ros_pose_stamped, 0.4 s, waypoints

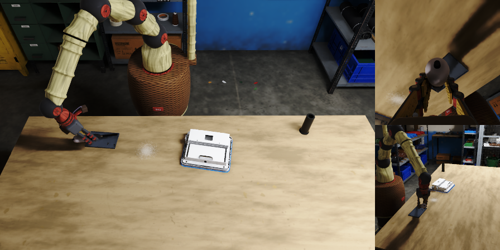R 523 -282 843, -23 25 -94, -76 -65 1, 29. Base. Camera 1373 171 1893, -66 0 -75, 0 100 0
pose: {position: {x: 0.5229, y: -0.2823, z: 0.8431}, orientation: {x: -0.895, y: 0.411, z: 0.161, w: 0.067}}
gripper: {position: 0.0292}
base: {forward: 0.0000, left: 0.0000, turn_left: 0.000}

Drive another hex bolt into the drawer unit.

pose: {position: {x: 0.5201, y: -0.2832, z: 0.8432}, orientation: {x: -0.895, y: 0.411, z: 0.159, w: 0.066}}
gripper: {position: 0.0000}
